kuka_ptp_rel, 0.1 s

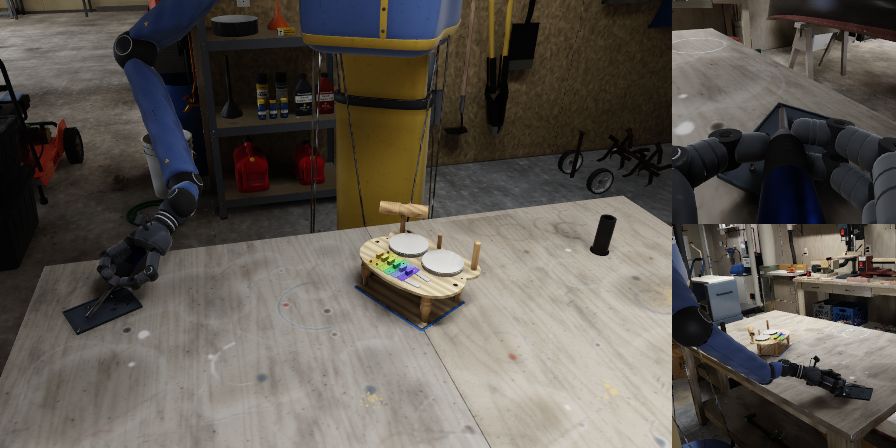R joints 30 50 -86 87 48 -37 155, 802 -428 51, 92 -17 -35, -19 -98 0, 14, tips 0 -21 157, 15 15 160, -15 16 160. Torso joints 941. Base. Camera 1640 344 793, -83 -24 -50, -28 96 0

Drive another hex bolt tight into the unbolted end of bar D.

PTP_REL {A1 0.04, A2 -0.09, A3 0.08, A4 -0.15, A5 -0.14, A6 0.03, A7 0.07}
GRIP(0.5)
